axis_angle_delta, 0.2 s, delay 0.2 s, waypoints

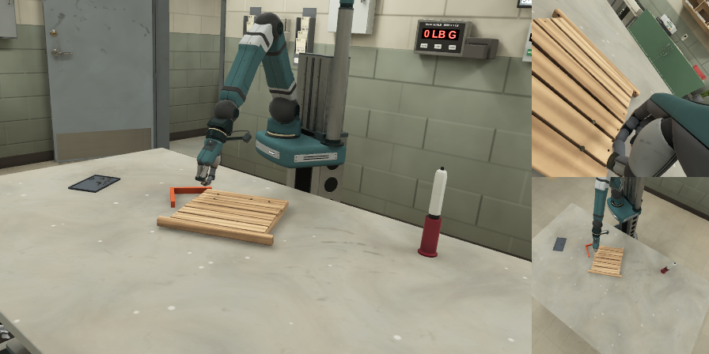R 479 329 57, 6 -6 -100, 73 68 0, 0, tips 18 40 106, 19 53 108, 7 44 70. Base. Camera 905 1599 501, -42 -86 -29, -90 42 6

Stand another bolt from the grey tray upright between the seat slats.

position: -5.0 2.6 -1.8; rotation: -0.04 -0.01 1.00 5.8; thumb: 0.0 0.0 -0.1; index: 0.0 -0.2 -0.1; middle: 0.0 0.0 -0.1
base: 0.0 0.0 0.0
